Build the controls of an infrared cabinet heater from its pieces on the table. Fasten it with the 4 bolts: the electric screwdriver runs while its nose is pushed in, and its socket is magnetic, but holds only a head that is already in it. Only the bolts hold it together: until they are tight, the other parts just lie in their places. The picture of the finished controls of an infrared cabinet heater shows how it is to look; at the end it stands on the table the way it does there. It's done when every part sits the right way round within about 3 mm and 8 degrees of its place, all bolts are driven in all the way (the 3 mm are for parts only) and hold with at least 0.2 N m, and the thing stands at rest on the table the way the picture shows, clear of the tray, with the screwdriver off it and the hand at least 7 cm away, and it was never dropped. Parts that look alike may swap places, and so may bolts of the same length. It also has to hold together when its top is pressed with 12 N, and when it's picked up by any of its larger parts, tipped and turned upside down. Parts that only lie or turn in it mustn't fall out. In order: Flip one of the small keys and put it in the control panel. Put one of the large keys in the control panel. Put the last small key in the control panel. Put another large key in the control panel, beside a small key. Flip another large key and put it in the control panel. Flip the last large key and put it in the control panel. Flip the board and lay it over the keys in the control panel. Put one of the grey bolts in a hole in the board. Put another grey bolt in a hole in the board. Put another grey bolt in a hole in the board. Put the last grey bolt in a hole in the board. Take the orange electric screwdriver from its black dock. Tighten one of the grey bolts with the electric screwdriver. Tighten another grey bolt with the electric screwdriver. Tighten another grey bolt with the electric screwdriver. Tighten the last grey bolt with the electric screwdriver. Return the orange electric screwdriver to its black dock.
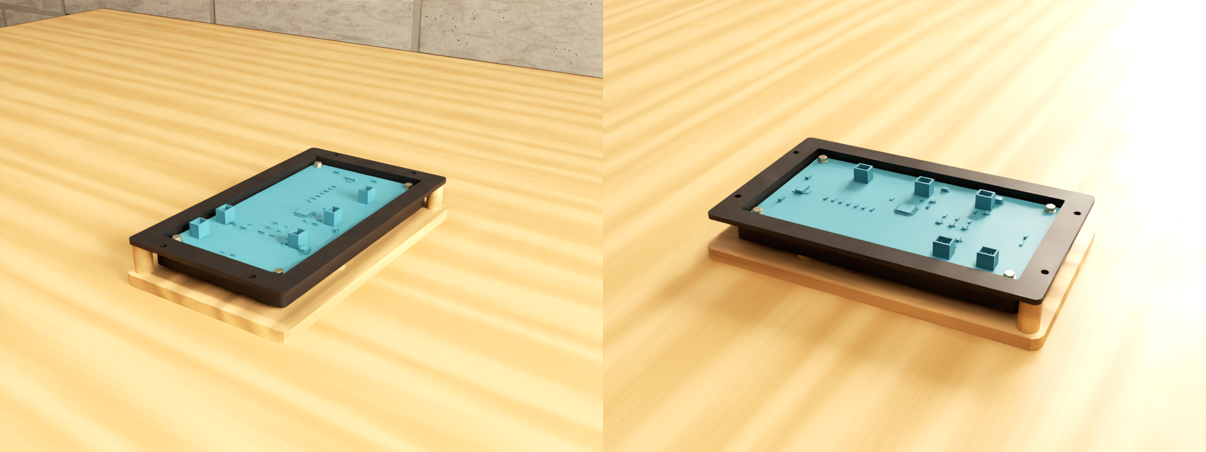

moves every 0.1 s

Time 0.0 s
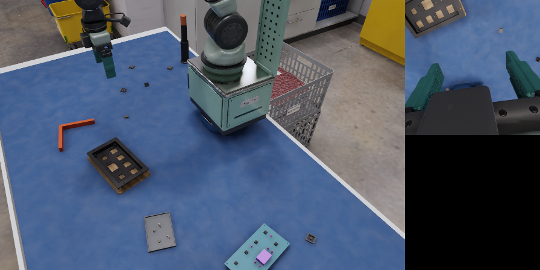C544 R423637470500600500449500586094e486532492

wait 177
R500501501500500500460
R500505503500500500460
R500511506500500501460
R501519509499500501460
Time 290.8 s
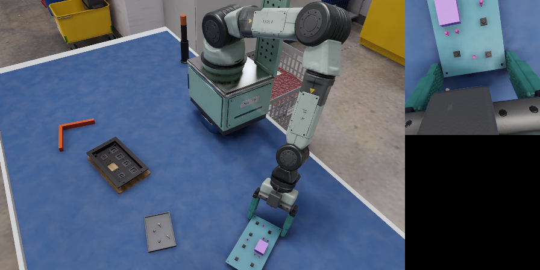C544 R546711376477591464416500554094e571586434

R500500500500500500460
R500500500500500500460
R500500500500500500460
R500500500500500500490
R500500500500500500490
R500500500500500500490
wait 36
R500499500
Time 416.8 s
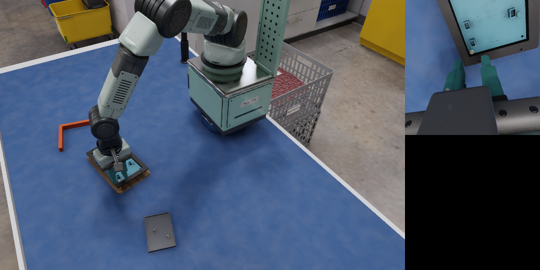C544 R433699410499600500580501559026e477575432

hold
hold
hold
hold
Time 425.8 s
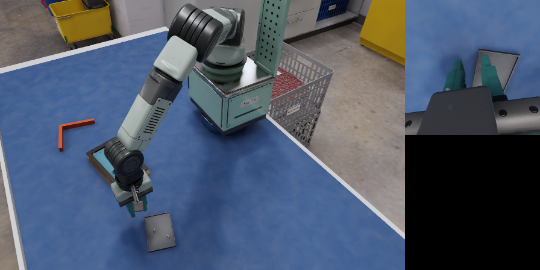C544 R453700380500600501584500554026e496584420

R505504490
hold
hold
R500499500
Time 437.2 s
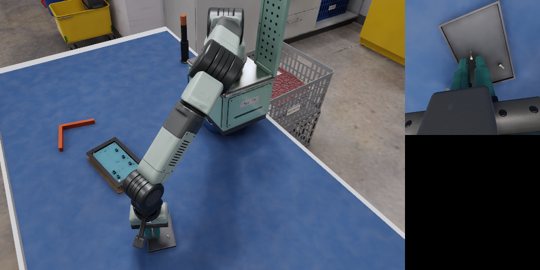C544 R464710368499600507600501507012e507601413

R500505500
hold
hold
R500500500500500500495
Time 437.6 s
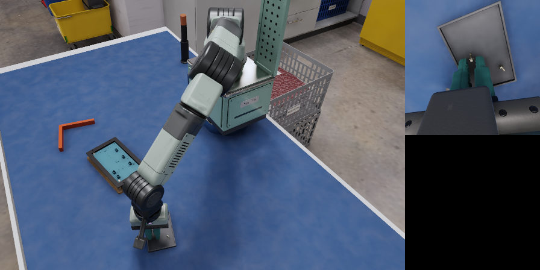C544 R464711368499600507600501507012e507602413

hold
R500500500500500500497
hold
hold
R500500500500500500497
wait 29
R500495500
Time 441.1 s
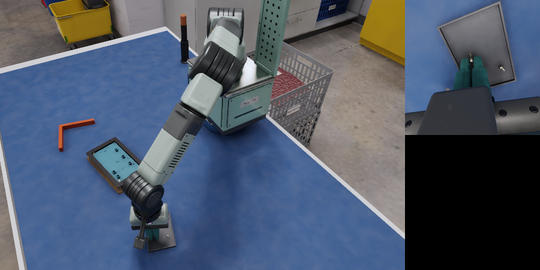C544 R464711368499600507600500507006e507602413

R499487501499499499500
R498484507499495495500
R496486517498490491500
R493487526497485486500
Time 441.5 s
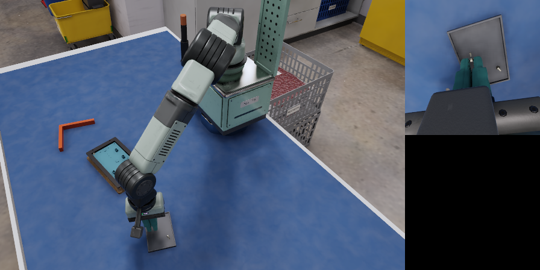C544 R463706372505600505599494515006e503595415

R493486531496482483500
R491486534493481481500
R491486536489481480500
R491488535485483480500
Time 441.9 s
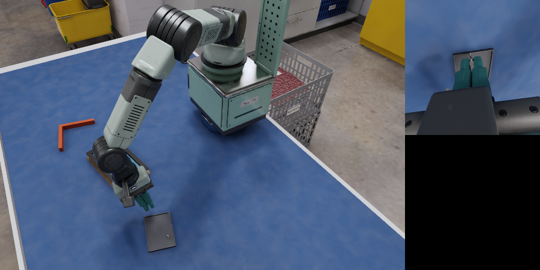C544 R460700387533594498585471545006e484585424

R492490535482484480500
R491492535480486480500e446500536
R491493534480486480500
R490494533480486481500
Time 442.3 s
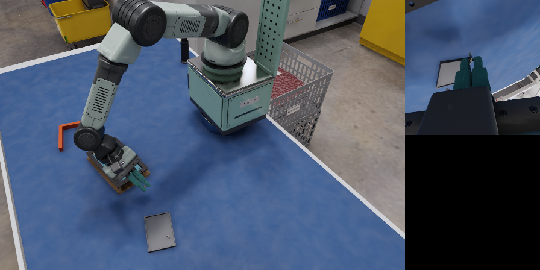C544 R456696401560578484563466570006e462584438

R489494535479486482500
R490496535478485484500
R489499536478484486500
R490502534478484489500
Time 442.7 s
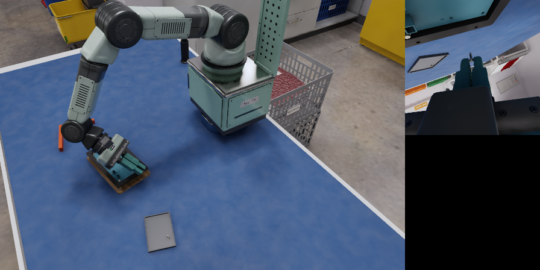C544 R452695414578559478542477588006e445593453

R491504530479485492500
R494505523483488495500
R495506518488491496500
R497508512492494497500
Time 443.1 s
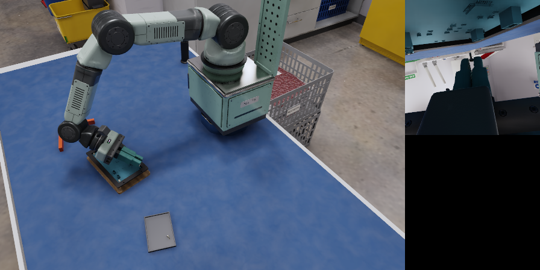C544 R449697424586546479525498597006e437602461

R499510505
R500508500
R500504500
hold
hold
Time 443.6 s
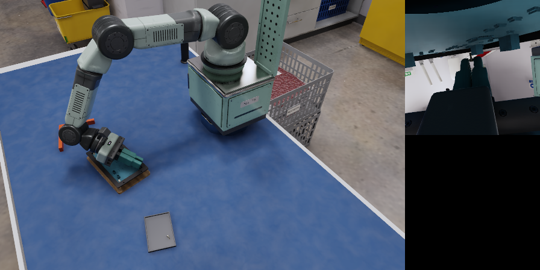C544 R448700425587544480522500598006e436606462

hold
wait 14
R500501500
R500502500
R499503500
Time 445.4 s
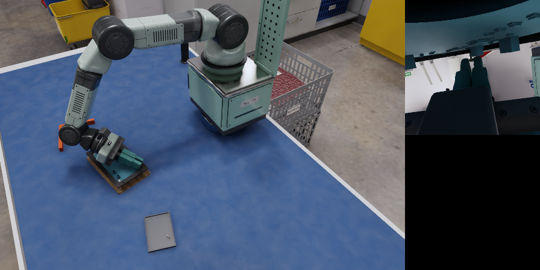C544 R448700425587544480522500597006e436607462

R499503500
hold
R500502500
R500502500
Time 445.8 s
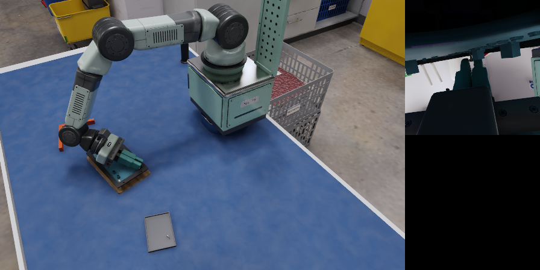C544 R448701425587544480522500597006e436608462

R500502500
R500502501
R501502501
R501503501
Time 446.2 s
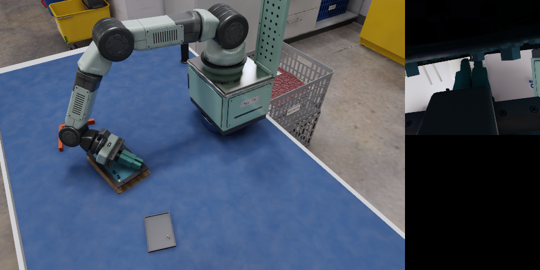C544 R448701425587544480522500597006e436608462

hold
hold
hold
hold
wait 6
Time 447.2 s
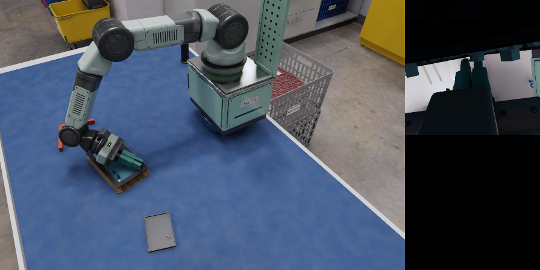C544 R448701426588544480522500597006e436608462

hold
hold
hold
hold
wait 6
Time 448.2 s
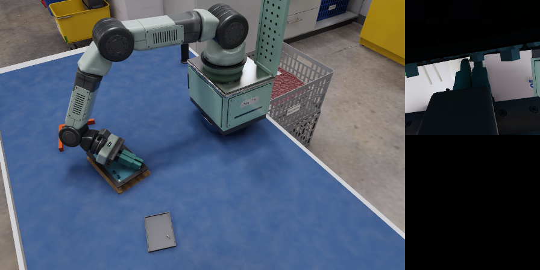C544 R448701426588544480522500597006e436608462

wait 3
R501502500
R501501501
R502502501
hold
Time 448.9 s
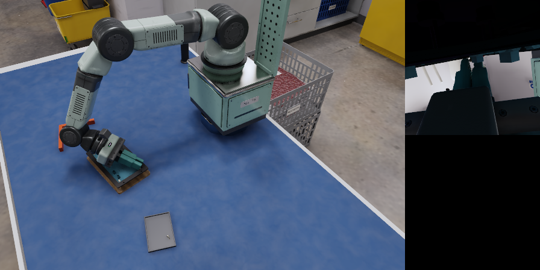C544 R448702426587544480522500597006e436608462

hold
R500501500
hold
hold
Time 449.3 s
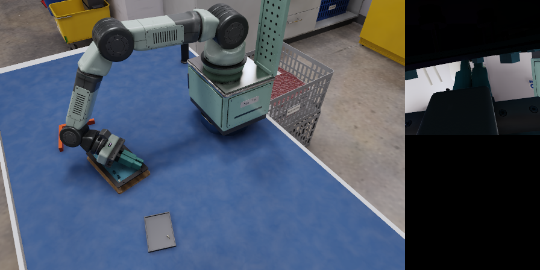C544 R448702426587544480522500597006e436608462

R500501500
hold
hold
hold
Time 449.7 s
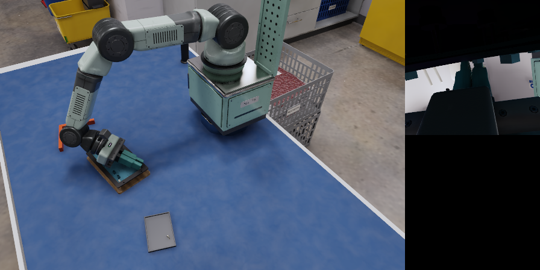C544 R448702426588544480522500597006e436608462

hold
hold
hold
hold
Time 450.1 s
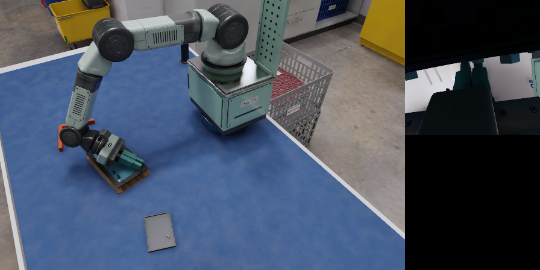C544 R448702426588544480522500597006e436608462

hold
hold
hold
hold
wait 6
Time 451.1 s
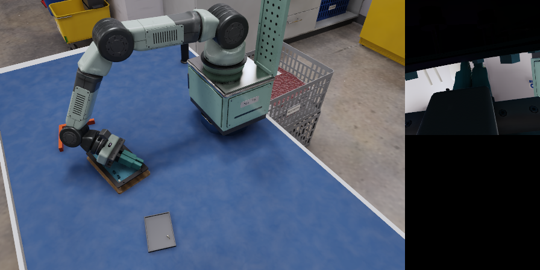C544 R448702426588544480522500597006e436608462

hold
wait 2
R500501500500500501504
hold
hold
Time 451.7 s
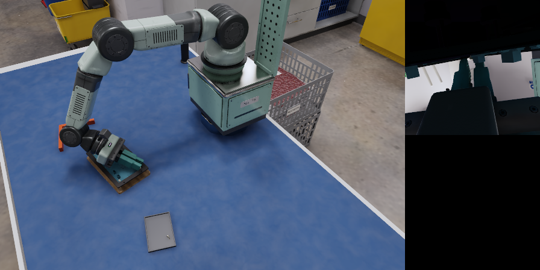C544 R448702425587545480522500597010e436608462

hold
hold
R500499501
R500496500
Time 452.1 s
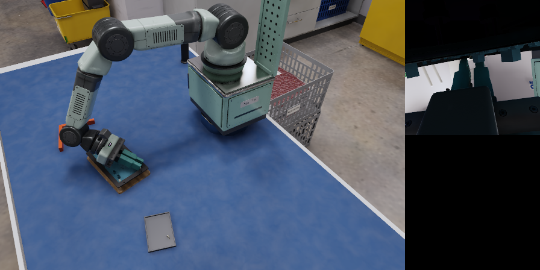C544 R448701426587545480522500597010e436608462

R500493500
R500491500
R500491501
R500492501500500500516
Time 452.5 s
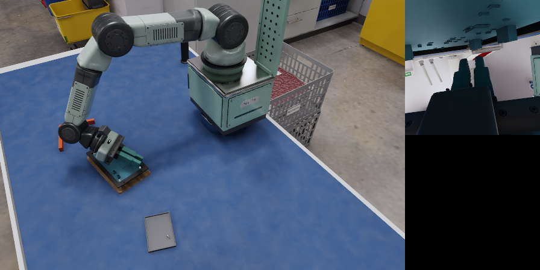C544 R448698426587545480522500597010e436605462

R500495500
R500497499
hold
R500499500
hold
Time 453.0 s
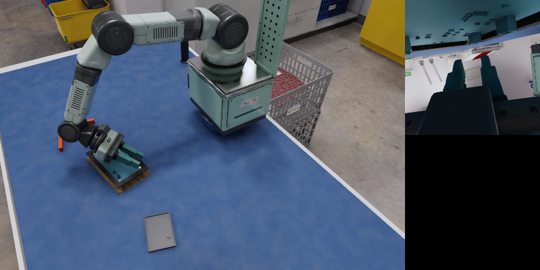C544 R448697426587545480522500597026e436603462

hold
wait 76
R500498500
R501493499500498500500
R502489497500495502500
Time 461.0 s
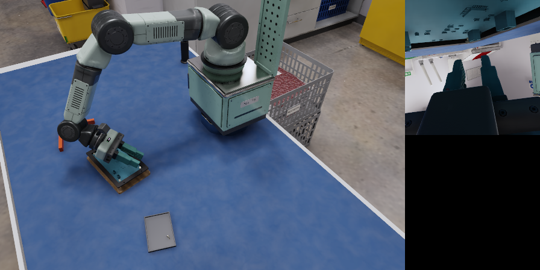C544 R449696426587545481521500598026e437602462

R505491493499489505500
R508495489498483508500
R509497486498477511500
R509497484497474513500
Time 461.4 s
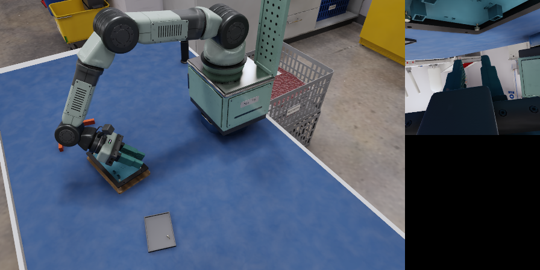C544 R451693422585552495503503600026e442598454

R508496482496472513500
R508497481495471513500
R508498480494471512500
R509499479493472511500
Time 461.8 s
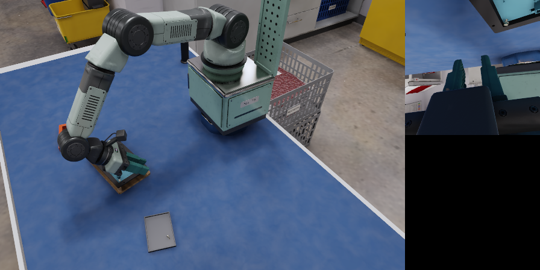C544 R455692414567569527457507590026e454593441

R509501477491472510500
R509502476489471509500
R508503476488472507500
R508504475487471506500
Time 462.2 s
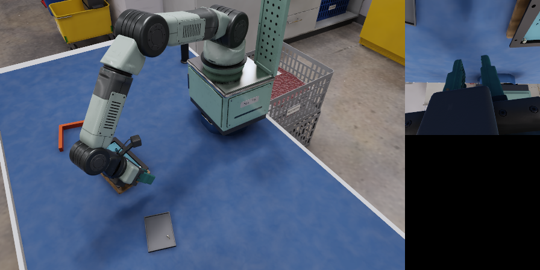C544 R459692404544581538424511564026e464590433

R507504474487471506500
R508504473487472506500
R509504472486472506500
R510505472486471505500
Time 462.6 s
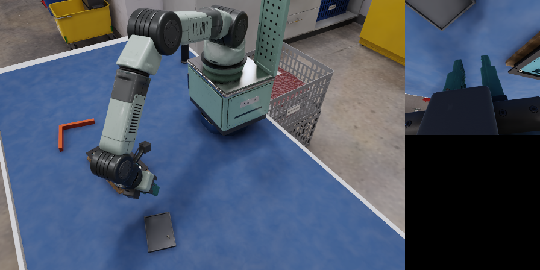C544 R462694393521591535404513525026e473586429

R510505472487471503500
R511507472487472500500
R512509471486472498500
R513511472487473497500
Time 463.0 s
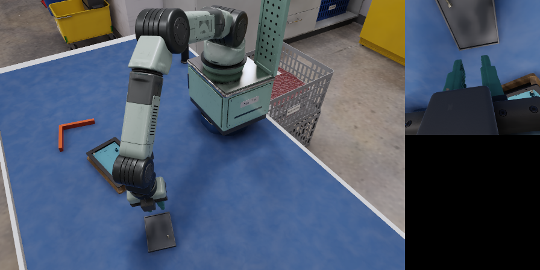C544 R467697381509597522403513481026e477585427

R513511473488474496500
R513511475489475495500
R510510480491480496500
R507510486494486497500
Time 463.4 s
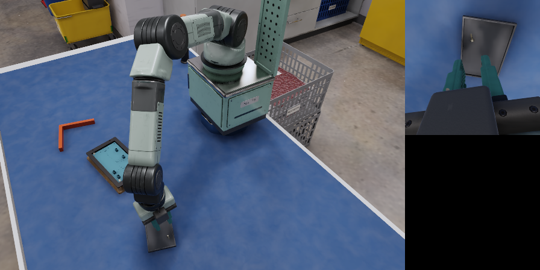C544 R472702371509599510416513447026e475590426

R504511493496493499500
R502511498
R500507499
hold
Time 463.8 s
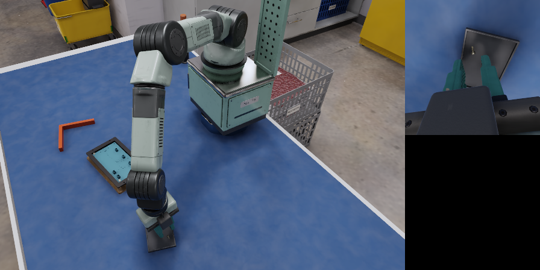C544 R473706369510599507420512441026e475593425

R500500500
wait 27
R500500500500500500492
R500502500500501500500
R500504500500502500500
